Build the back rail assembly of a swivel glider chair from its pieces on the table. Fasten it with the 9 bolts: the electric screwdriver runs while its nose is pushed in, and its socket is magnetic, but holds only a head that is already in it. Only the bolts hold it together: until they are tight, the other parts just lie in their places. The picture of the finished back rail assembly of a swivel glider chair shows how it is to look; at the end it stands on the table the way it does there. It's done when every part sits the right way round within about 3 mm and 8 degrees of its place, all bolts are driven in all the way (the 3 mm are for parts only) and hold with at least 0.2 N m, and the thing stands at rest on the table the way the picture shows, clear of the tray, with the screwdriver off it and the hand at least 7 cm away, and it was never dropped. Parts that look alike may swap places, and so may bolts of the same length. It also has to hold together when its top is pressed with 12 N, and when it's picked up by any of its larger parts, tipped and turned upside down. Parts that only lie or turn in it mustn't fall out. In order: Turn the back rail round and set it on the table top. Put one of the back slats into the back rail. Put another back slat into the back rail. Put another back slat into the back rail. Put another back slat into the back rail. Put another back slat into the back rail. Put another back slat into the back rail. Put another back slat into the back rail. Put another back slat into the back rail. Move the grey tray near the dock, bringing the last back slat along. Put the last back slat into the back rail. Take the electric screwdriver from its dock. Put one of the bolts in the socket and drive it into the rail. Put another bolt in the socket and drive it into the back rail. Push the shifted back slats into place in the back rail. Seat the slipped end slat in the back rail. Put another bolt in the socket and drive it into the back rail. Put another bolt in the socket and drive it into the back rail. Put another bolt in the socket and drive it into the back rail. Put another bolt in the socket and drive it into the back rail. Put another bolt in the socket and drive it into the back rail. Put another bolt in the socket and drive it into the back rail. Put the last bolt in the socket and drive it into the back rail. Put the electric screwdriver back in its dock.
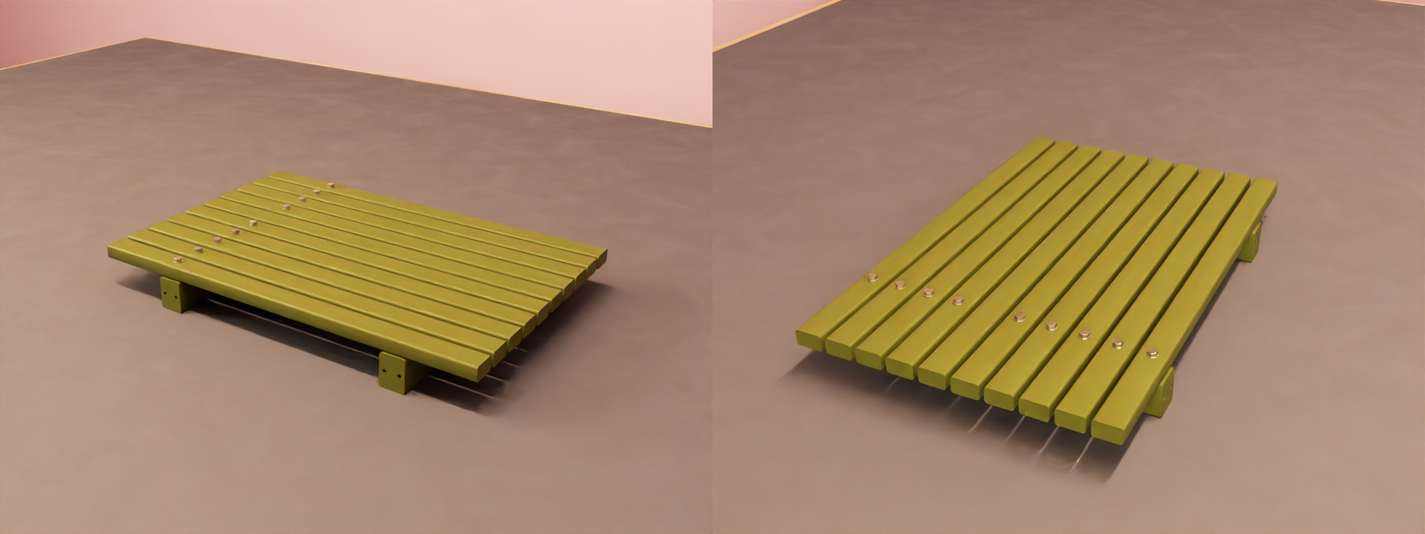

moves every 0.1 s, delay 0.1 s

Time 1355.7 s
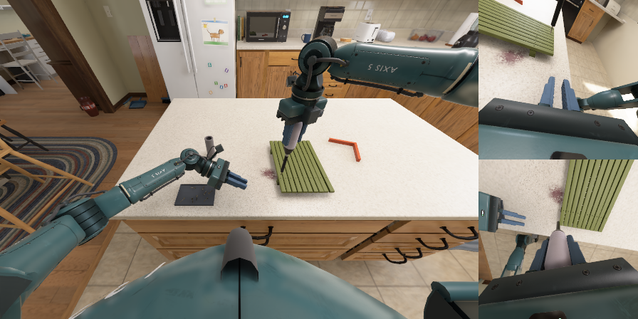C545 R545578346499600501594501534033e604523297 L505623337583550477490474404014e410582292 E500545

R539509511500516500500 L463512494491493536500
R539509511500515500500 L464512495494488535500
R537510510500514500500 L463511496497484534500
R533510509500513500500 L464510495499482532500
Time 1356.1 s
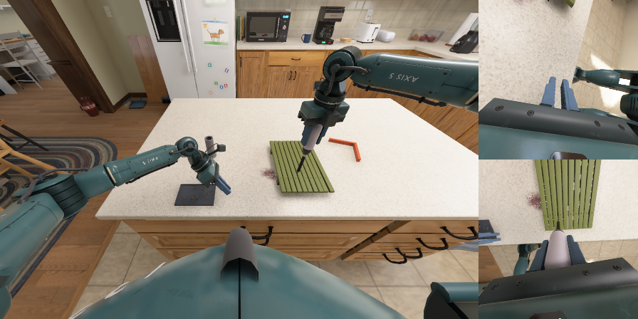C545 R559582350499600501599500514033e609526293 L491627335555580477514464408012e406572296 E500545

R522511506500509500500 L464510496503479531505
R510512503500505500500 L465509497506477529500
R503508501 L469507498507478524500
L475505499506481519497
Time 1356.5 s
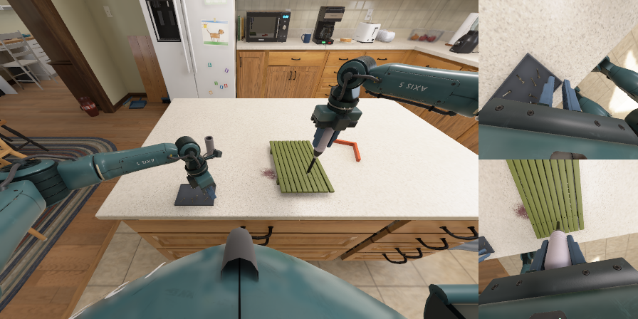C545 R569588353499600501600501500033e613529291 L474632333514599493558486420017e402563298 E500545

R500499500 L485503499504488512500
hold
hold
L500500499500500500500
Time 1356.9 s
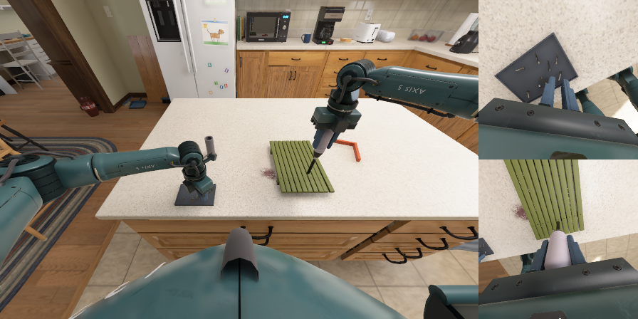C545 R570588353499600501600501500033e613529291 L468633333501600499570499429014e403563298 E500545

hold
L500500500
hold
hold
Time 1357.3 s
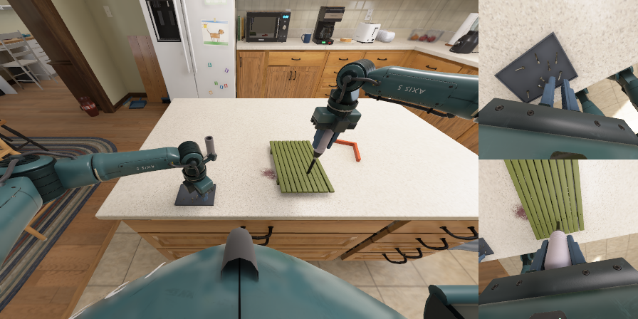C545 R570588353499600501600501500033e613529291 L468633333501600500570499429014e403563298 E500545

hold
hold
hold
hold
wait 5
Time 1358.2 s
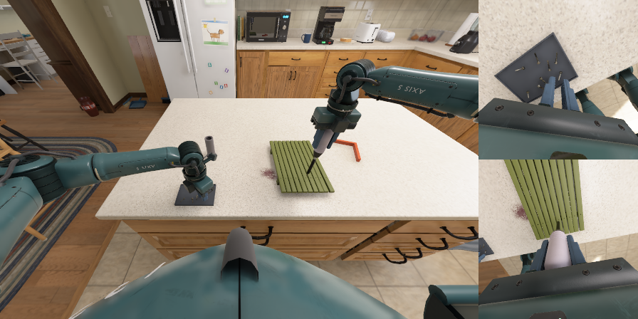C545 R569588353499600501600501500033e613529291 L468633333501600499570499429014e403563298 E500545

hold
hold
hold
hold
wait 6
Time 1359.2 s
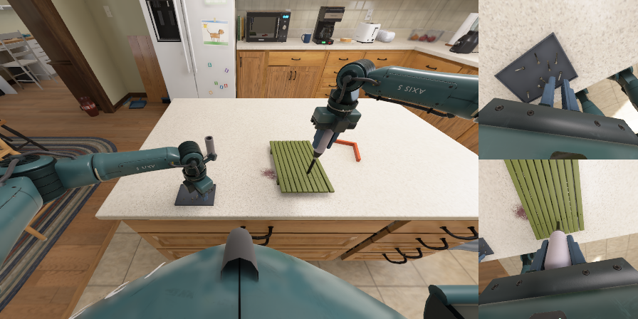C545 R569588353499600501600501500033e613529291 L468633333501600499570499429014e403563298 E500545

hold
hold
hold
hold
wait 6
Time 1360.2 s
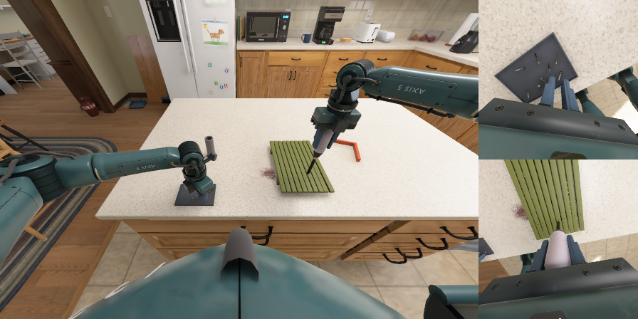C545 R569588353499600501600501500033e613529291 L468633333501600499570499429014e403563298 E500545

hold
hold
hold
hold
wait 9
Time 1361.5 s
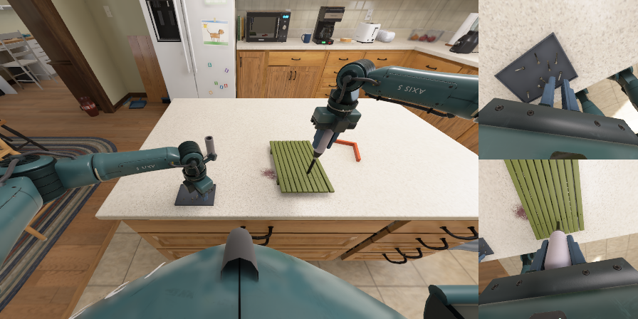C545 R569588353499600501600501500033e613529291 L468633333501600499570499429014e403563298 E500545

hold
hold
hold
hold
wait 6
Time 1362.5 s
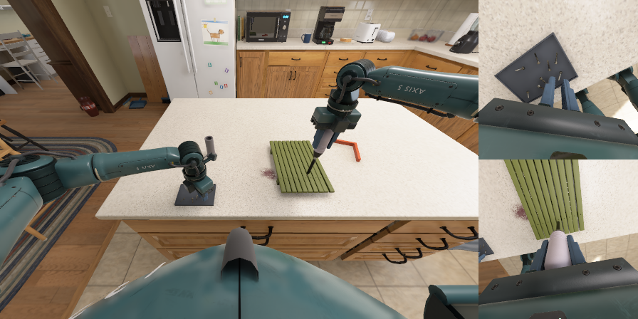C545 R569588353499600501600501500033e613529291 L468633333501600499570499429014e403563298 E500545

hold
hold
hold
hold
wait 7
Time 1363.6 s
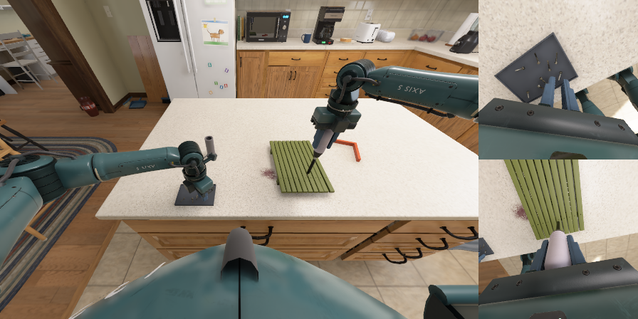C545 R569588353499600501600501500033e613529291 L468633333501600499570499429014e403563298 E500545

hold
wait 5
R500502500
R500506501500500499500
R501508502
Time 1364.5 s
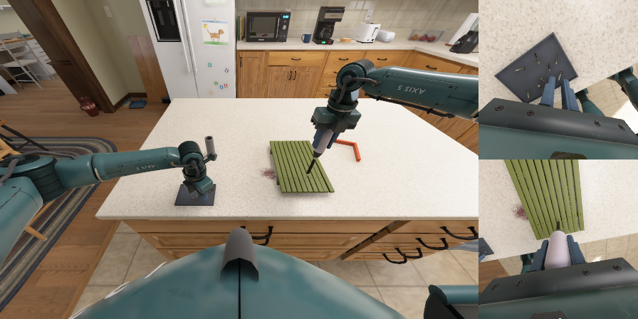C545 R569589353499600501600501500033e613529291 L468633333501600499570499429014e403563298 E500545

R501506501
R500504500
R500502500
R499501500
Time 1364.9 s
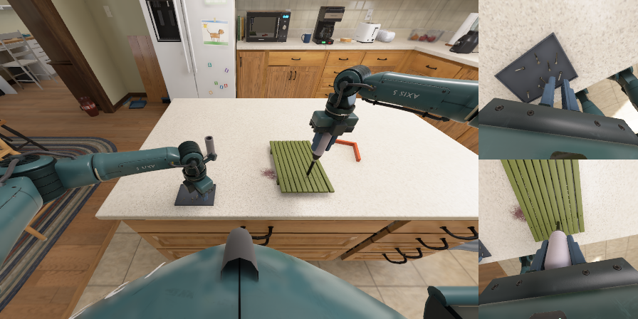C545 R570592354500600501600500500033e612530292 L468633333501600499570499429014e403563298 E500545

R500501500
R500503500
R500504500
hold
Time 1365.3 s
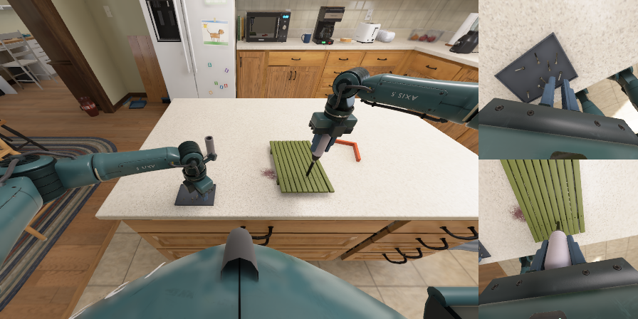C545 R570593354500600501600500500033e612531292 L468633333501600499570499429014e403563298 E500545

hold
hold
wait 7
R500502500
R500506500
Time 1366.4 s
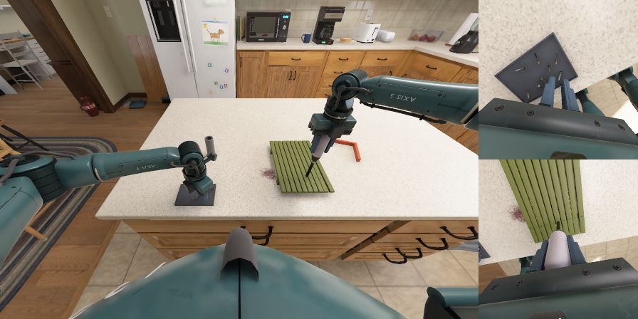C545 R570594354500600500600500500033e612531292 L468633333501600499570499429014e403563298 E500545

R500508500
R500507500
R500507500
hold
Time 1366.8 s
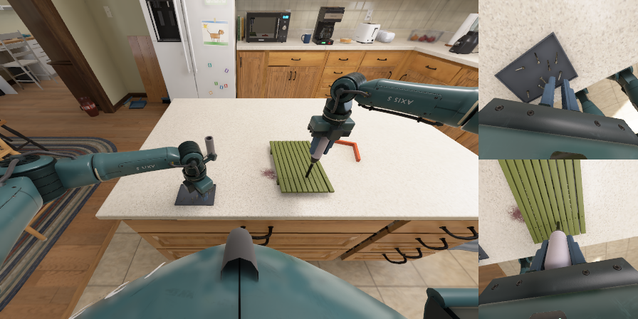C545 R570596354500600500600500500033e612532293 L468633333501600500570499429014e403563298 E500545

hold
hold
R501506500
hold
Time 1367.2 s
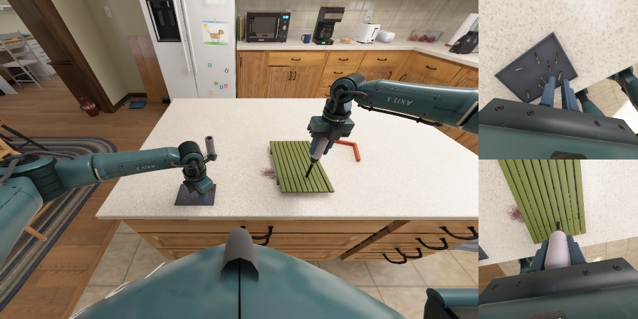C545 R570596354501600500600499500033e612532293 L468633333501600500570499429014e403563298 E500545

R501505500
R500505500
hold
R499505500
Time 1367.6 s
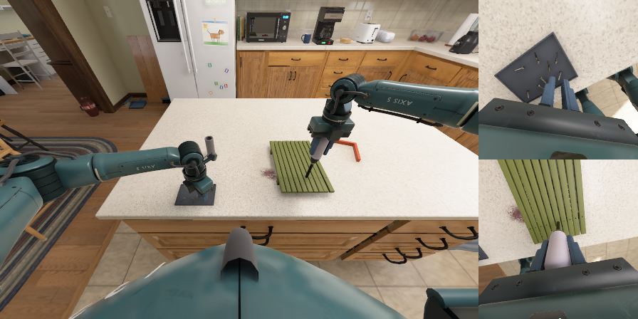C545 R570596354500600500600500500033e612532293 L468633333501600500570499429014e403563298 E500545

hold
R500506500
hold
R501505500
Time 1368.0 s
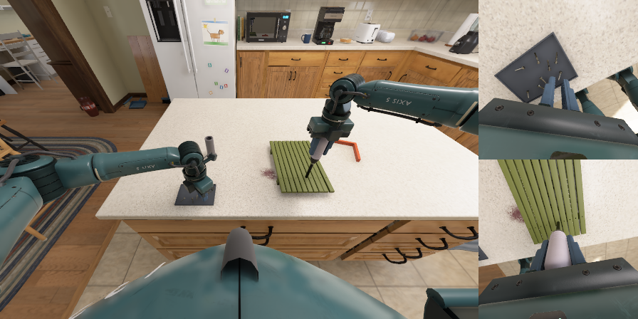C545 R570596354501600500600499500033e612532293 L468633333501600500570499429014e403563298 E500545

hold
hold
Re504525499
hold
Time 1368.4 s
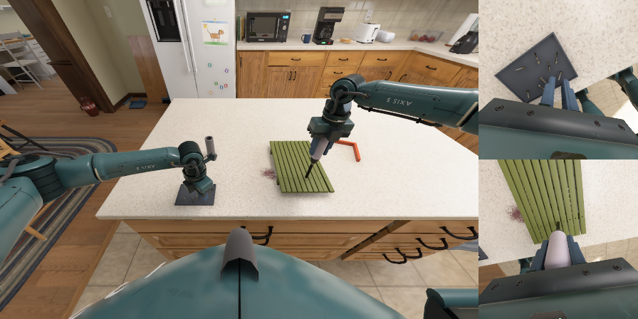C545 R570596354500600500600500500033e612532293 L468633333501600500570499429014e403563298 E500545

R501506500
hold
hold
hold
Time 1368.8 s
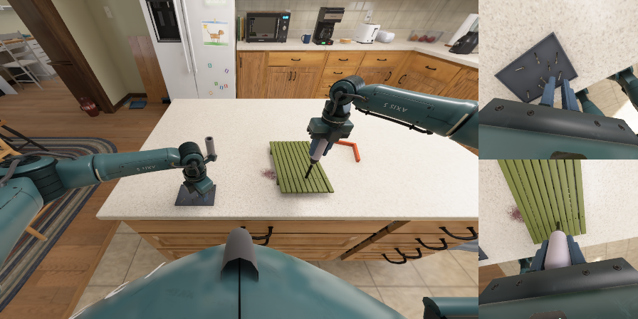C545 R570597354501600500600499500033e613539293 L468634333501600500570499429014e403563298 E500545

R500506500
hold
hold
hold
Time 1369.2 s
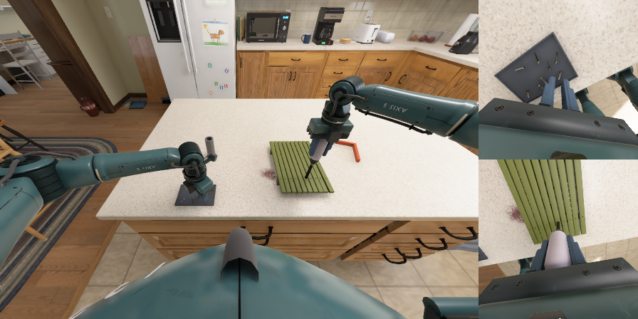C545 R570597354501600500600499500033e613539293 L468634333501600500570499429014e403563298 E500545

hold
hold
R501506500
hold
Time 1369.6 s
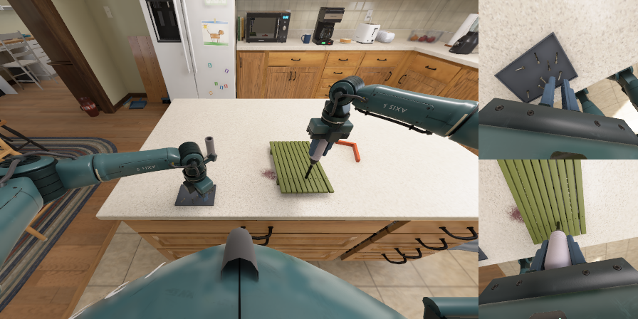C545 R570597354501600500600499500033e613539293 L468634333501600500570499429014e403563298 E500545

hold
hold
hold
R500506500
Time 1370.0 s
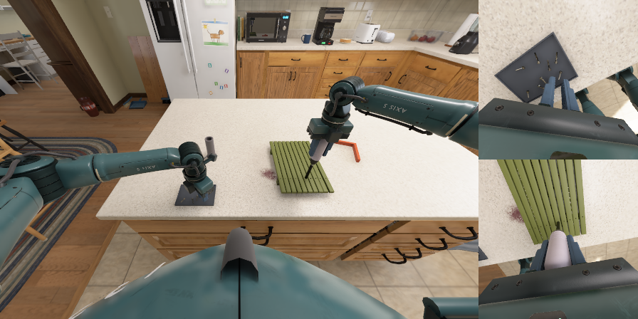C545 R570598354500600500600500500033e613539292 L468634333501600500570499429014e403563298 E500545

hold
hold
hold
hold
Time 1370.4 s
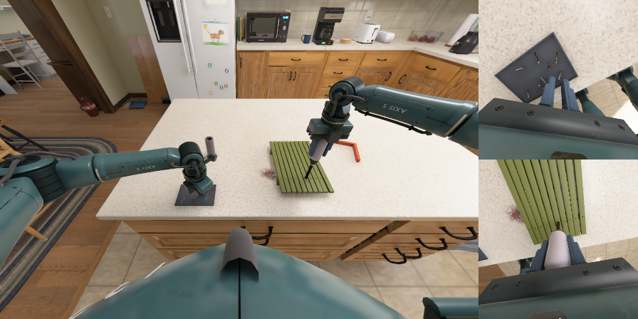C545 R570598354501600500600499500033e613539293 L468634333501600500570499429014e403563298 E500545

hold
R500506500
hold
hold
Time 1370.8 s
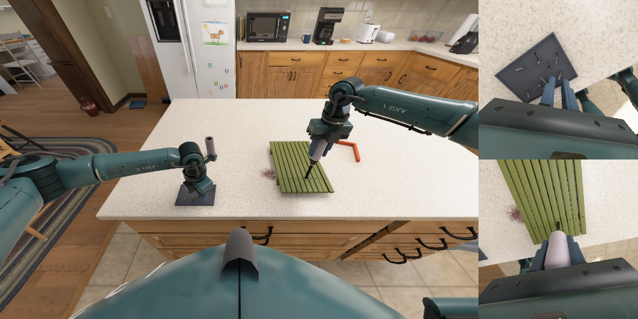C545 R570598354501600500600499500033e613539293 L468634333501600500570499429014e403563298 E500545

hold
hold
R501506500
hold
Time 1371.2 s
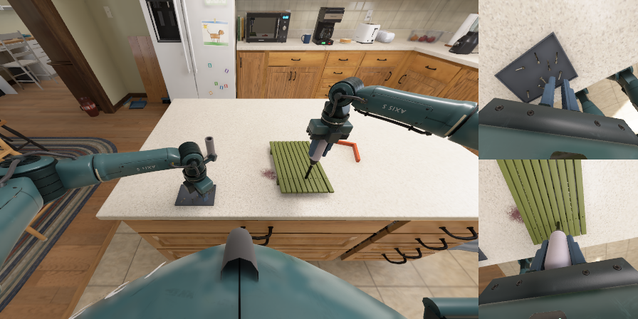C545 R570598354501600500600499500033e613539293 L468634333501600500570499429014e403563298 E500545

L501501500500500500486
L503503502
L505505504
L506506505
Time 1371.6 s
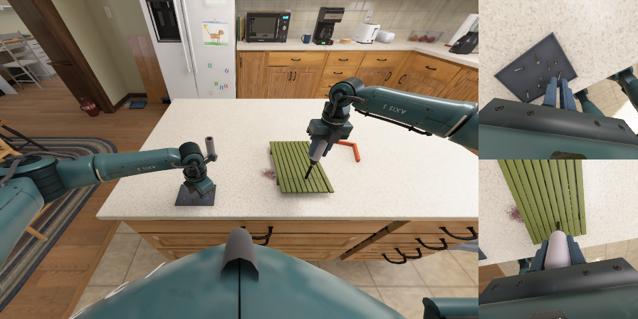C545 R570598354500600501600500502033e613539292 L469634333501600500570499429004e403563299 E500545

L505507505
L504508504
L502507503
L501505501
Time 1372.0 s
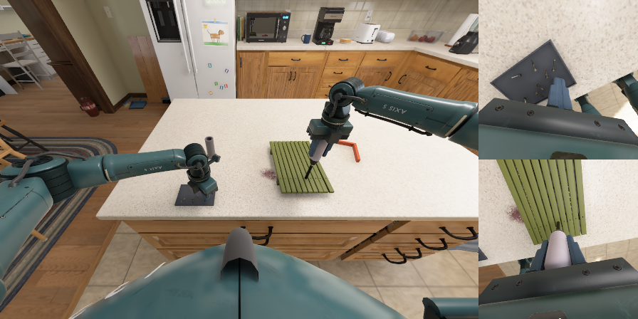C545 R570598354500600500600500500033e613539292 L471637335501600500570499429000e406565300 E500545

hold
L501503501
R500506501 L502503502
L502503502
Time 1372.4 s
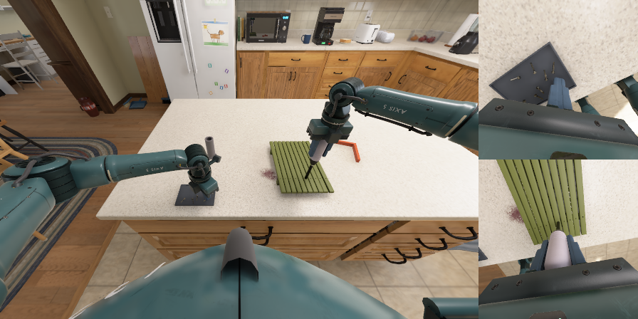C545 R570598354500600501600500500033e613539293 L472638335501600500570499429000e407565300 E500545

L503503503
L503502503
L503502503
L502501502
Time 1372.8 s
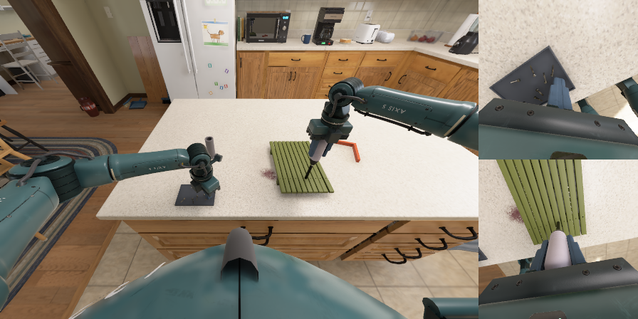C545 R570598354501600500600499500033e613539293 L473638336501600500570499429000e408565301 E500545

L500499501
L500496501
L499493500500500500514
L497492497
